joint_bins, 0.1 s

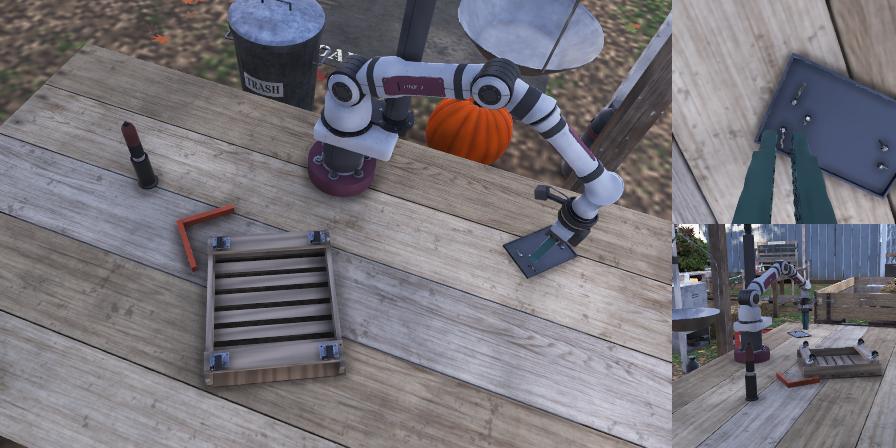R joints -80 60 62 -25 75 -3, 100 497 51, 4 -10 -99, -89 44 -8, 11. Camera 806 200 986, -54 -13 -83, -33 94 7

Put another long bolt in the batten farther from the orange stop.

127 130 129 128 125 131 36
